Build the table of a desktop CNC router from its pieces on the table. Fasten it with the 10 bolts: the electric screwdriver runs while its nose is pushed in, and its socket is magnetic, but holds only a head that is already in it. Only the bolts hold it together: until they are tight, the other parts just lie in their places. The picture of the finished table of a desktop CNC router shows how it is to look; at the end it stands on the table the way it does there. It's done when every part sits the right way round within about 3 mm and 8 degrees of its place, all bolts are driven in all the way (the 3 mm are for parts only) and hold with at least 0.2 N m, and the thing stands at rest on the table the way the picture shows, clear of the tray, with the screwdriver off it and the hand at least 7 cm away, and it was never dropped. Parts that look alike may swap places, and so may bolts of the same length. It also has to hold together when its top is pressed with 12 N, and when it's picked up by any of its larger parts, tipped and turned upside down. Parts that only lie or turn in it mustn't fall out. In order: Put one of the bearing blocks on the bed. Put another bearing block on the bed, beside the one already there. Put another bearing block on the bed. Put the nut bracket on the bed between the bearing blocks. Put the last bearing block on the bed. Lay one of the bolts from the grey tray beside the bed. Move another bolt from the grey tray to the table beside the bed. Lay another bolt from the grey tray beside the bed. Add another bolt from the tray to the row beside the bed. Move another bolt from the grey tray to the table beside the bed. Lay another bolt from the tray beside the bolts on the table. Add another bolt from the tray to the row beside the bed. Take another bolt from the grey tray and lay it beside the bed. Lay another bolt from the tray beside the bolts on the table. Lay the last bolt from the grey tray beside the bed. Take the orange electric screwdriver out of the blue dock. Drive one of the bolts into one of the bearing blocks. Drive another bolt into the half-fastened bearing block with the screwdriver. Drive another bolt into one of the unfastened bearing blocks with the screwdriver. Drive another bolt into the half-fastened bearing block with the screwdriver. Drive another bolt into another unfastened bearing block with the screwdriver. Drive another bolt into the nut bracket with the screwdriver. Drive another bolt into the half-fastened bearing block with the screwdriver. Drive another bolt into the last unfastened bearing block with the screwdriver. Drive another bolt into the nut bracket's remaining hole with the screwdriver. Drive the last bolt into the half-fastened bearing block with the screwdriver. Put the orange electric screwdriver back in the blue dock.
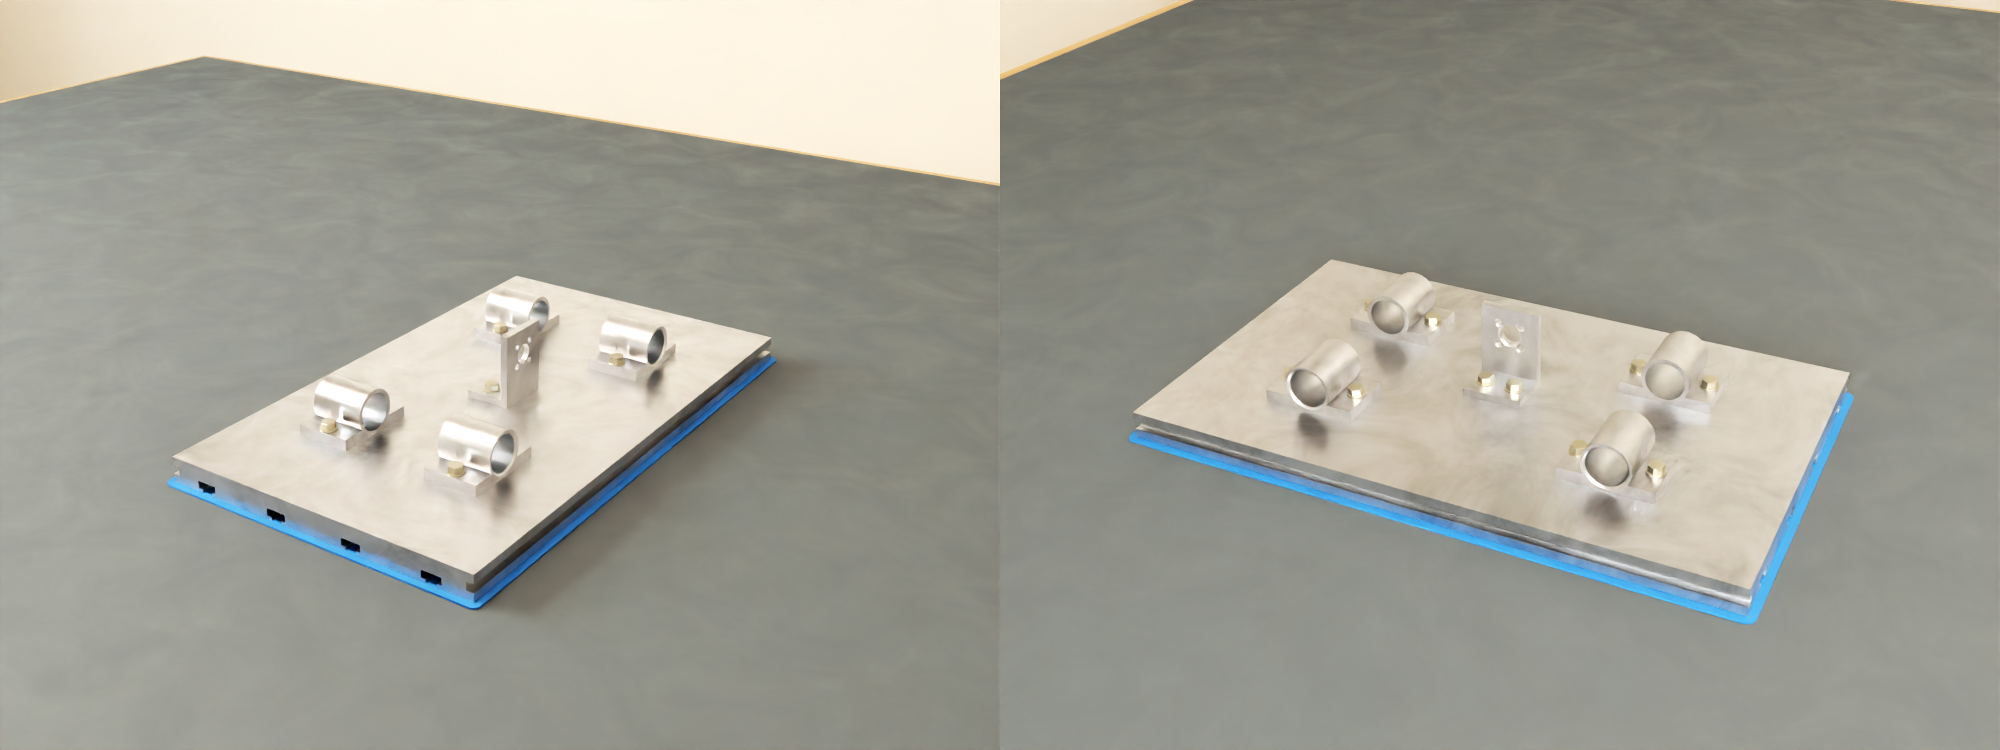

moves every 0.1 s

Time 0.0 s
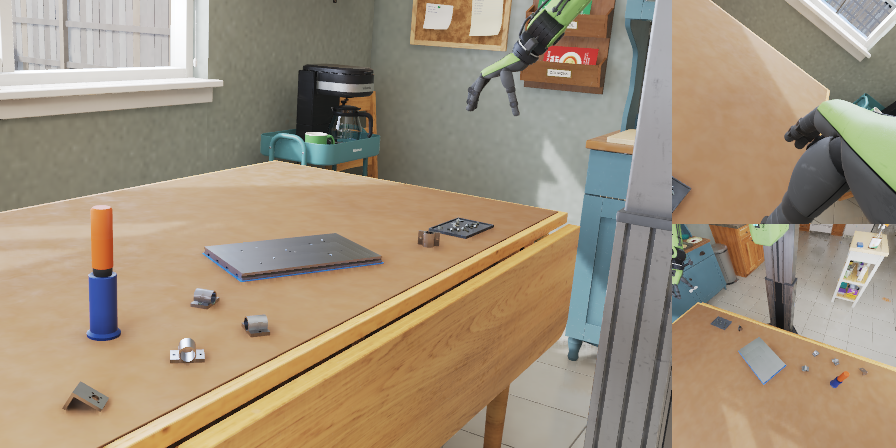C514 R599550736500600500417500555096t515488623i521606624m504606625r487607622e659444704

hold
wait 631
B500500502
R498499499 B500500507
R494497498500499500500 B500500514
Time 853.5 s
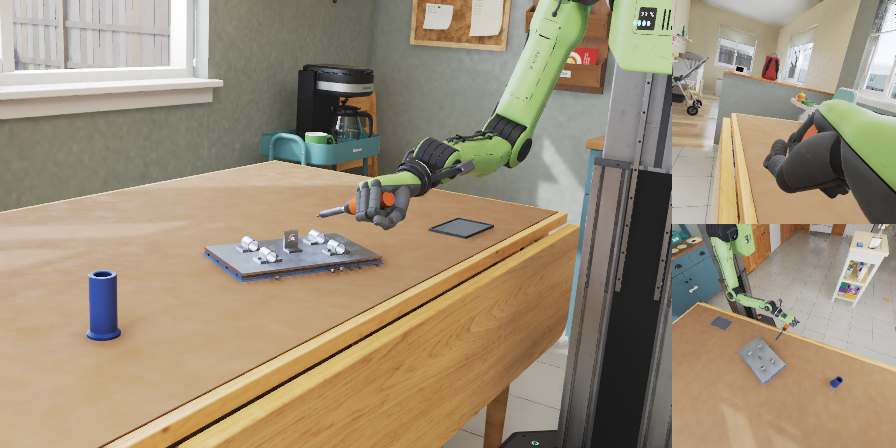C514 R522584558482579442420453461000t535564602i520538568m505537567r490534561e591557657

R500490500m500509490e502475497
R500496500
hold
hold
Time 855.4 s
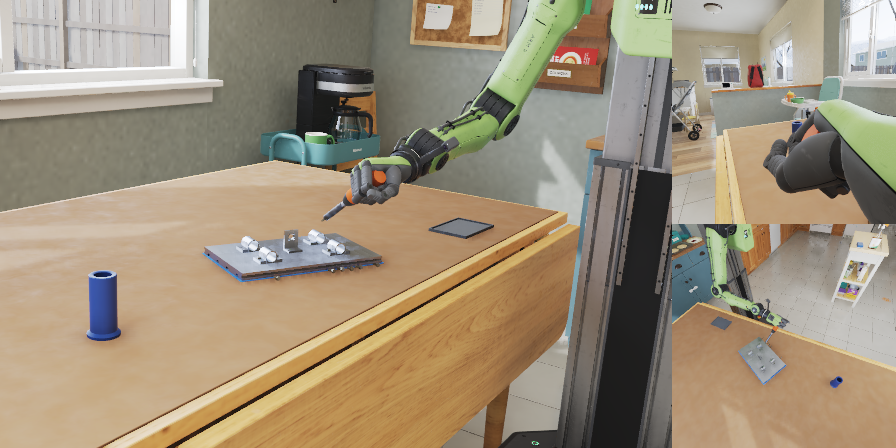C514 R521578576491565425412459475000t535564602i520538568m506537567r490534561e587546679

R502481517485497492500
R503482515485496492500
R506482514486494492500
R508482514487493491500
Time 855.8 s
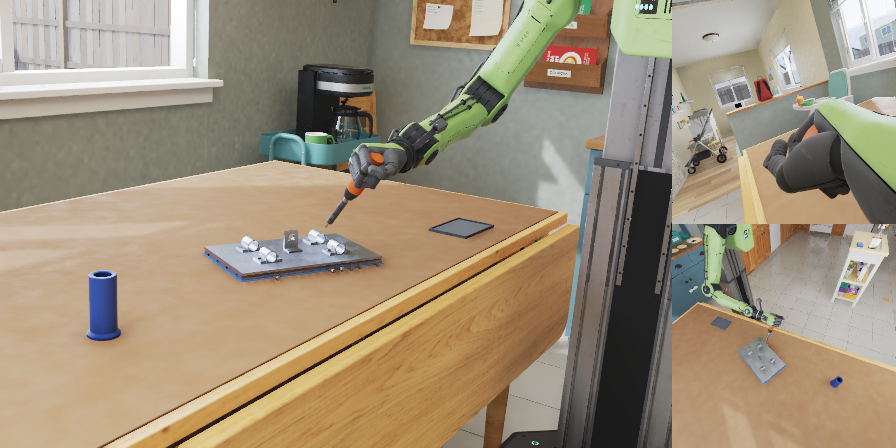C514 R522571582502549413409465478000t535564602i520538568m506537567r490534561e583540689

R508483515487493490500
R507485516488492490500
R507487516489492489500
R507487516490492489500
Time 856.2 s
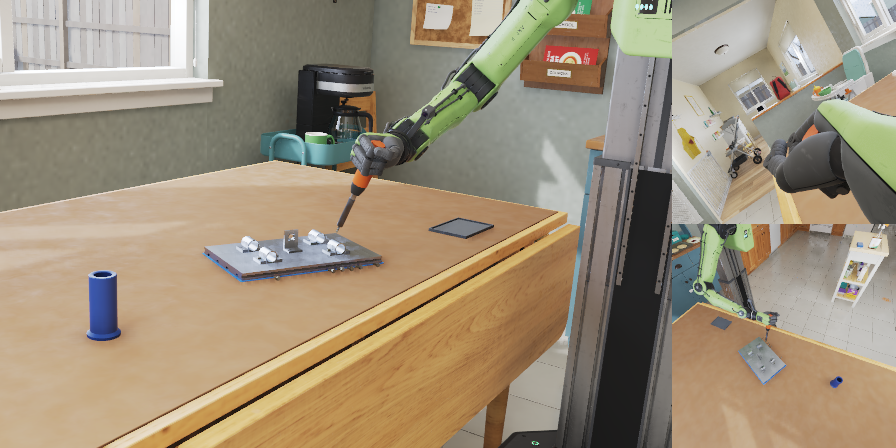C514 R526562589521528406407477472000t535564602i520538568m506537567r490534561e579533696

R506488518491491489500
R505489519491490488500m499509490r500508494
R503493521493490488500
R501495524493491489500
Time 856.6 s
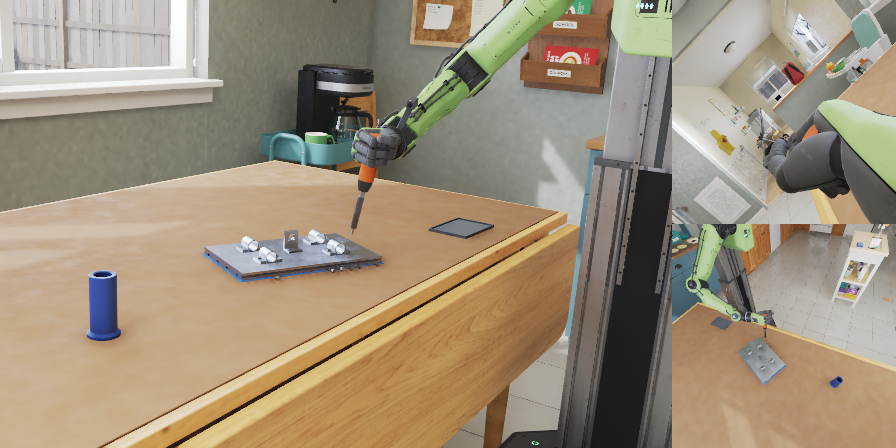C514 R528558597537511408408490461000t535564602i520538568m505537567r491534561e575527701

R498497527494492490500m500509490
R495499530495493491500
R492501530497495493500
R491504528498497495500
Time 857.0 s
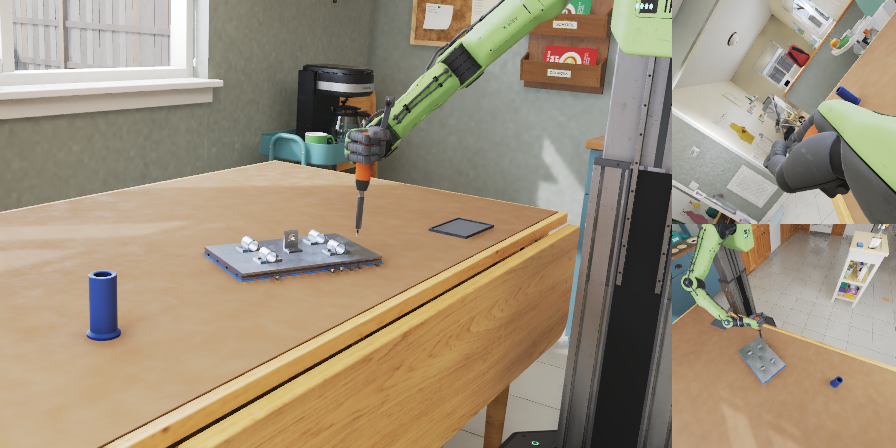C514 R526557608547499412412499453000t535564602i520538568m505537567r491534561e571523703

R492505523
R493505519
R495503512
R498501505500501500500
